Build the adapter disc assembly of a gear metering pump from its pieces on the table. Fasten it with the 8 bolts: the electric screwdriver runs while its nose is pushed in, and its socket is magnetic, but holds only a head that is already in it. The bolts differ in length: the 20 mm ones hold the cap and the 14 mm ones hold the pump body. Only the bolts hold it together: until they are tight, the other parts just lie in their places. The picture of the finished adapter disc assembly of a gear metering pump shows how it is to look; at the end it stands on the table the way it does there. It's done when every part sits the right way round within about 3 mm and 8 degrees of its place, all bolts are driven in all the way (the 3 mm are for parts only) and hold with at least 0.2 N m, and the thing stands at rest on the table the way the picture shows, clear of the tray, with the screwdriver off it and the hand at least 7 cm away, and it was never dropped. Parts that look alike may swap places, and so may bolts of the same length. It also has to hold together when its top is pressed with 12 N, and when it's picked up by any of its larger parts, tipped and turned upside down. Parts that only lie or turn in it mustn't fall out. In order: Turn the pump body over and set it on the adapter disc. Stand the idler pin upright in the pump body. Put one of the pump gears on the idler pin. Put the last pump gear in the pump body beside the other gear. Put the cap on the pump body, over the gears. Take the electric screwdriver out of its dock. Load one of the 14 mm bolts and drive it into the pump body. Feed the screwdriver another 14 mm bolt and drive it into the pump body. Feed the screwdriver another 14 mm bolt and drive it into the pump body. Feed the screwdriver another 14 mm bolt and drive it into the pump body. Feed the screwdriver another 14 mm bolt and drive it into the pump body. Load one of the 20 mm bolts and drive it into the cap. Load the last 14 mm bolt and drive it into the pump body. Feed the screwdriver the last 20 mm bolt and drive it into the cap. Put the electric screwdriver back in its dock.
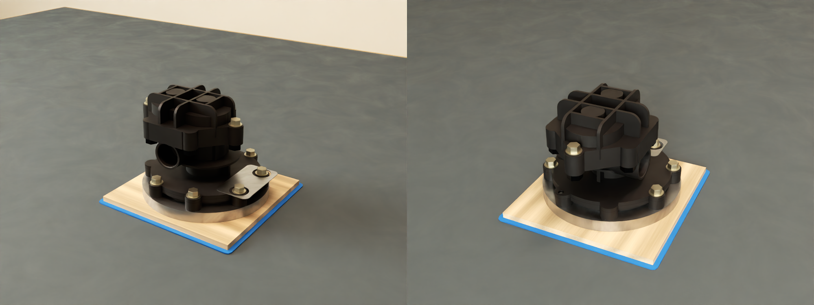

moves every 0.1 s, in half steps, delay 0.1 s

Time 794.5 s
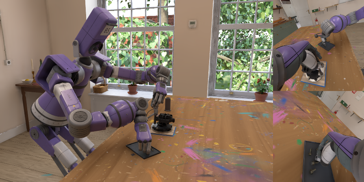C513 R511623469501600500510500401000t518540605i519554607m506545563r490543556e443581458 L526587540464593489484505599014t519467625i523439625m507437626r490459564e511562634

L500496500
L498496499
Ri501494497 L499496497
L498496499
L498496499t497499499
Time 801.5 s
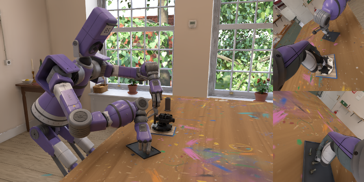C513 R512622469501600500510500401000t518539606i519554607m506545562r490543556e443581458 L528586541506600502485499599021t515470623i524433625m505435623r490458556e511557635

hold
hold
Li497521492
L500502500
L500508500
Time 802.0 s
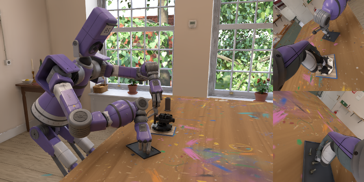C513 R511622469501600500510500401000t518539606i519554607m506545562r490543556e443581458 L528586541506600502485499599021t515470623i523433625m505435623r490457556e512557634

L501512498
L503514499m501516493
hold
L498510499t499460479i498523492m501514494
Lt491461480i499525491m501509495
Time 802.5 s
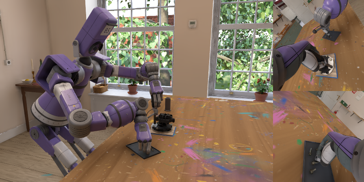C513 R512622469501600500510500401000t518539606i519554607m506545562r490543556e443581458 L529587541507600502484499599017t530468622i522431625m505442622r490457556e511558635

Lt485463481m501506497
Lt484463481m501507496
Li497524491m501512494e497522497
Lt499462481i496521493m500516493
Lt505463482i496518494
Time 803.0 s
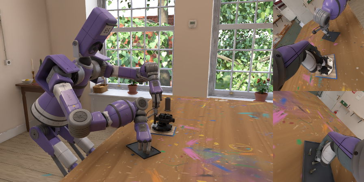C513 R511622469501600500510500401000t518539606i519554607m506545562r490543556e443581458 L528587541507600501485500599020t510470623i526435624m506434624r490457556e511559634

Lt507464483i496516494
L504508501t508464483m500516493
hold
hold
Lt508464484
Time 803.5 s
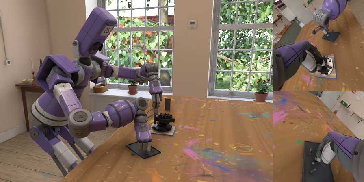C513 R511622469501600500510500401000t518539606i519554607m506545562r490543556e443581458 L528587541506600501485500599021t510470623i525435624m506434624r490457556e511560634

hold
Lt509464484
L502508501t509464483i496517494
Lt509463483
Lt509462481i496519493m499516493
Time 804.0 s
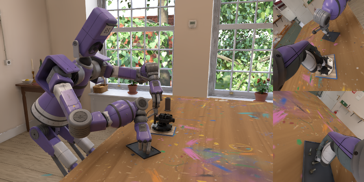C513 R511622469501600500510500401000t518539606i519554607m506545562r490543556e443581458 L528587541506600501485500599021t512470623i525434625m506434624r490457556e511560634

Lt509460480i496520492m499517493
Lt508460479i496521492
hold
hold
L502504501m501516493
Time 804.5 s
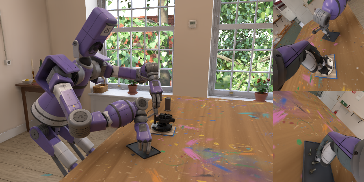C513 R511622469501600500510500401000t518539606i519554607m506545562r490543556e443581458 L528587541506600501485500599021t514470623i523433625m505435624r490457556e511560634

Rt501504498 L502496501t507460479
L502494501
L500494500
Ri501495497
hold
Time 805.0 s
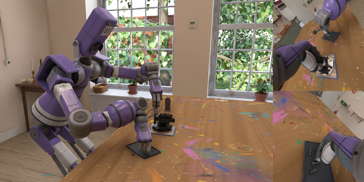C513 R512622469501600500510500401000t518539606i519554607m506545562r490543556e443581458 L529586541506600502485499599021t515470623i523433625m506435624r490457556e511560634

Lt506461480
hold
hold
Lm500516493
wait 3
Lt506461481
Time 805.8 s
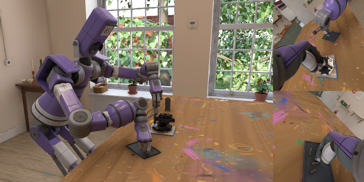C513 R512622469501600500510500401000t518539606i519554607m506545562r490543556e443581458 L529586541507600501485500599021t515470623i523433625m506435624r490457556e511560634

hold
hold
hold
Lt506462481
Li497521492
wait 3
Rt500504498
L500496500
L500492500
L500488500i497522492
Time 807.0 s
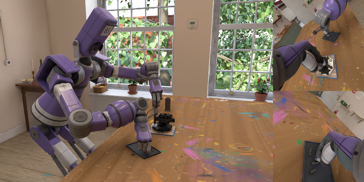C513 R512622469501600500510500401000t518539605i519554607m506545562r490543556e443581458 L529586541507600502485499599021t515470623i523433625m506435624r490457556e511560634

L498486499
hold
hold
hold
Lt504462481
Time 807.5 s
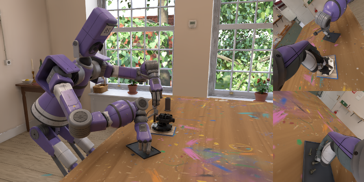C513 R512622469501600500510500401000t518539605i519554607m506545562r490543556e443581458 L528584541507600501485500599021t517470623i524433625m506435624r490457556e512559633

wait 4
R500500500 L500496500
R501486503501498498500 L502480501
R503472505503496497500 L503460499497498501500m499515493
R507468517511492491500 L506436500495492503500
R512470529520486485500 L510418501494488506500m500515493
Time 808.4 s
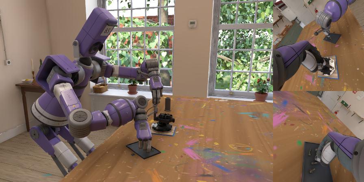C513 R512619470502600501512501401000t518539605i519553607m506545562r490543556e443580458 L529580541506600501485500599021t516470623i524433625m506435624r490457556e512557633

R515472537523484480500 L510404501491486508500t504462481
R517474539524484478500 L510402503491486508500e509454492
R514474540524482478500e478498489 L513410504489482509500
R513474538522482478500t500505498 L515426505488478511500
R515474537523484476500 L519452506485476514500t503462481
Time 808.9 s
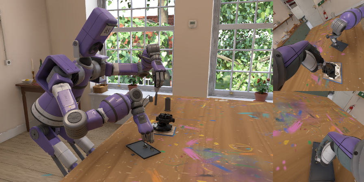C513 R516612480517596523528517406000t518539605i519553607m506545562r490543556e438580455 L532556541499600493471507595021t516470623i524433625m506435624r490457556e514547631

R517476539523484476500 L521482507484474516500
R515476537521484475500 L523496507486472517500
R513476536519484473500 L521502507486474518500
R513474538519484473500 L522502505486474518500
R513474538519486473500 L523500507487472519500
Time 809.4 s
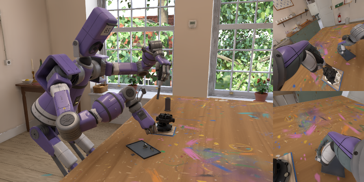C513 R521604491534583545547526416000t518539606i519554607m506545562r490543556e432582454 L537550542488597478447513584021t515470623i524433625m506435624r490457556e513547634

R515474539520486471500 L523500507489472522500
R517476539518488470500e479512501 L521502507489474522500t506462482
R517478539518488470500 L522502505489476522500
R514478540518488470500 L523500506488476523500
R514478540516490470500 L522500505490476524500
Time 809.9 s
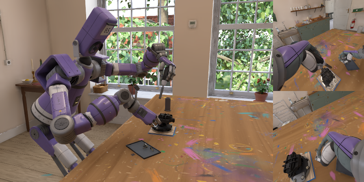C513 R526596503546563562564525427000t518539606i519554607m506545562r490543556e426586454 L542550543476590463426508567021t515470623i523433625m506435624r490457556e512549637

R516476541517492468500 L521500507492476525500i497521492
R517476544517492468500 L521500507492476525500t506463482
R519478544517492468500 L518502504493478523500
R518480542517494468500 L509510499495486515500
R516480541515494467500 L499520491498494508500
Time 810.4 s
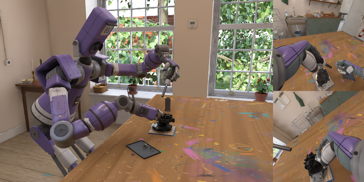C513 R531589515555537575576514437000t518539606i519554607m506545562r490543556e424594461 L548550544466579449413494549021t515470623i523433625m506435624r490457556e511551637

R515480539514496469500 L496516492
R515478537514498471500
R512476527511498478500e506522532
R507476517506498487500
R504484508
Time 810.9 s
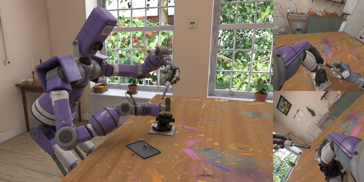C513 R535582525559512580581501441000t518540606i519554607m506545562r490543556e424604471 L548553543465577447412491546021t515470623i523433625m506435624r490457556e511552637

R501494503
R500498500
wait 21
Li497522491
hold
hold
Lt506462482
Lt506462481
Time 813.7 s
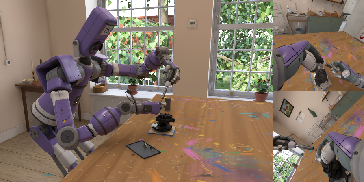C513 R536580526559510580581499441000t518540606i519554607m506545562r490543556e425604472 L547553543465577447412491546021t515470623i523433625m506435624r490457556e511552637

Lt506461481m499516493
hold
L500500500i498523491
L498504499503500499500
L497508497504500499500
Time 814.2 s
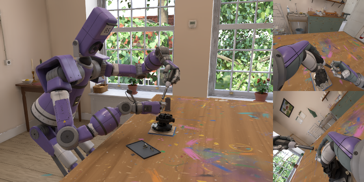C513 R536580526559510580581499441000t518540606i519554607m506545562r490543556e425604472 L548553543465577447412491546021t515470623i523433625m505435624r490457556e511552637

L496508494503500499500t506462481
L496506494t506463482
L495502496m501515493
R499498502 L495500496i496522491
L497500495
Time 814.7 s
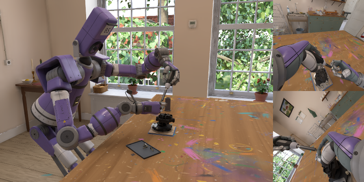C513 R536580526559510580581499441000t517540606i519554607m506545562r490543556e425604472 L547555542466578448412491546021t515470623i525433625m505435624r490457556e511553637

L497498495
L496494492503500497500
L492490487509500492500
L485484480517500487500
L483480475523502482500
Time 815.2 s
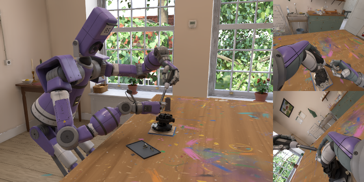C513 R536580526559510580581499441000t517540606i519554607m506545562r490543556e425604472 L546554540467581451412492546021t515470623i525433625m506435624r490457556e512551635

L483480475521508480500
L486484479514514477500
L490492486505524478500e501490496
L496496494497530482500
L499498497492534485500
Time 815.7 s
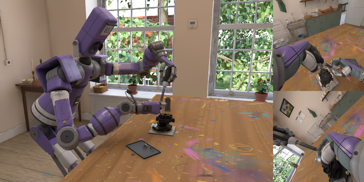C513 R536580526559510580581499441000t517539606i519554607m506545562r490543556e425604472 L542551536479592467416501555021t515470623i525433625m506435624r490457556e515545628

L499500497490534484500
Ri501495498 L499500497490534484500
L498500499490534484500
L499498497492534487500
L499500497492536487500
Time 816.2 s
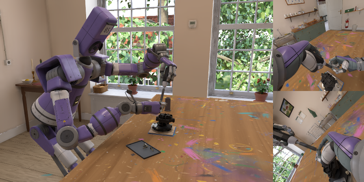C513 R536580526559510580581499441000t517539606i519554607m506545562r490543556e425604472 L542550535482593467439516578021t516470623i525433625m506435624r490457556e514549630

L499500497492534487500
L498500499492534487500
Rt502506497 L498500499492534485500
L499500497492536485500
L499500497492536487500i496522491
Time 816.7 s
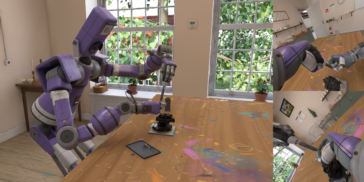C513 R536580526559510580581499441000t517539606i519554607m506545562r490543556e425604472 L542550535484593466471528591021t516470623i525433625m506435624r490457556e514553628

L499500497494536487500
L499498497494536487500
L499498497492536487500t506462481
L499498497492536487500
L499498496497526491500i496523491
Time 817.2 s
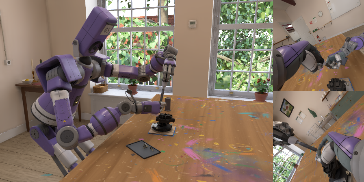C513 R536580526559510580581499441000t517539606i519554607m506545562r490543556e425604472 L542550534484592465507536593021t516470623i524433625m506435624r490457556e516555621

L496496492505500497500
L494496492510478501500e501486517
Rt501505497 L494494494513468504500t506461480
L494494494513466506500
L494494494511466506500t505461480
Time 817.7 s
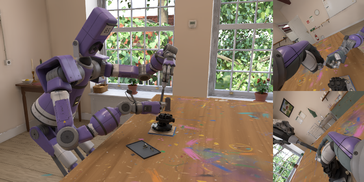C513 R536580526559510580581499441000t518539606i519554607m506545562r490543556e425604472 L541550533487595471505530595021t517470623i523433625m506435624r490457556e517552621

L495496496509468505500
L496496499
L499494502500494500500
hold
L500492500
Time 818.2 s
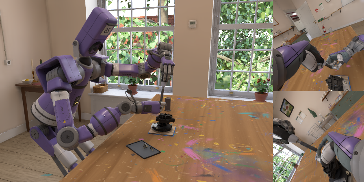C513 R536580526559510580581499441000t518539606i519554607m506545562r490543556e425604472 L540549532490596475484523596021t517470623i523433625m506435624r490457556e516549623

Lt504461480
hold
hold
hold
hold
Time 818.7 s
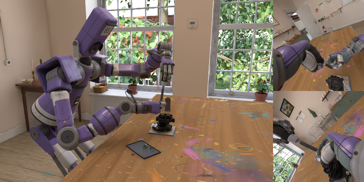C513 R536579526559510580581499441000t519539606i519554607m506545562r490543556e425604472 L540549532491596475484524596021t516470623i523433625m506435624r490457556e516549623

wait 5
Lt504461480
hold
hold
hold
hold
Rt499505497 Li498523491
hold
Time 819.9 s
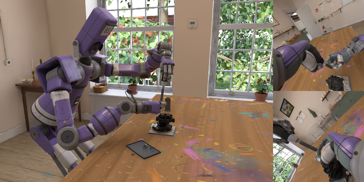C513 R536579526559510580581499441000t519539606i519554607m506545562r490543556e425604472 L540549532491596475484524596021t516470623i523433625m506435624r490457556e516549623

hold
Lt504461481
Lt504462481
hold
Lt505463482i496522492
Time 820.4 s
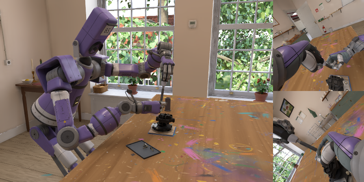C513 R536579526559510580581499441000t518539606i519554607m506545562r490543556e425604472 L540549532491596475484524596021t515470623i524433625m506435624r490457556e516549623

hold
Li497521492
hold
L502496501500500500500
hold
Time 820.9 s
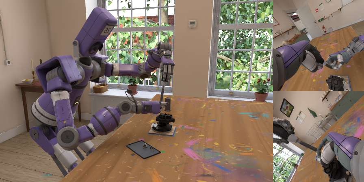C513 R536579526559510580581499441000t518539606i519554607m506545562r490543556e425604472 L540549532490596475484524596021t515470623i524433625m506435624r490457556e516549623

Lt505464483m499515494
hold
hold
hold
Lt506465483m500514493
Lt506465484
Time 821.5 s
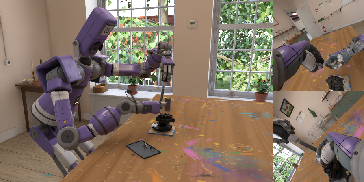C513 R536579526559510580581499441000t518539606i519554607m506545562r490543556e425604472 L540549532490596475484523596021t515470623i524433625m506435624r490457556e517549623

Lm500514494
hold
hold
hold
Lm500513494
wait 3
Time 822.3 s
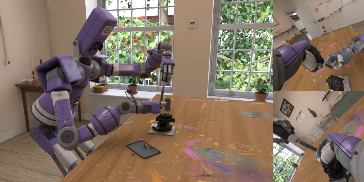C513 R536579526559510580581499441000t518539606i519554607m506545562r490543556e425604472 L540549532490596475484523596021t516470623i524433625m506435624r490457556e517549623

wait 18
Li496521492
hold
hold
Lt505464483
Lt505463482m500514493
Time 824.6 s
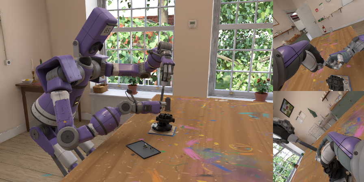C513 R536579526559510580581499441000t518539606i519554607m506545562r490543556e425604472 L540549532490596475484523596021t516470624i523433625m506435624r490457556e517549623

Li498522492
Lt505462481i498522491
hold
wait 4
Lt504462482
hold
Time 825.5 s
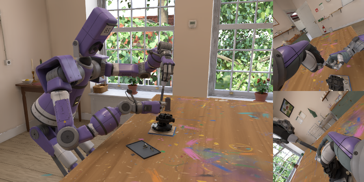C513 R536579526559510580581499441000t518539606i519554607m506545562r490543556e425604472 L540549532491596475484523596021t516470623i524433625m506435624r490457556e517549623

hold
hold
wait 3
Lt505463482
Rt499506497
hold
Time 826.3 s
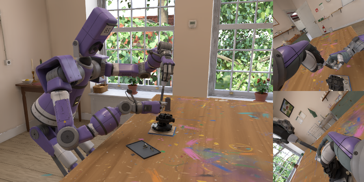C513 R536579526559510580581499441000t518539606i519554607m506545562r490543556e425604472 L540549532490596475484523596021t516470623i524433625m507435624r490457556e517549623

Lt505462482
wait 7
Li497522492
hold
hold
Lt505463482
Lm499514494
hold
hold
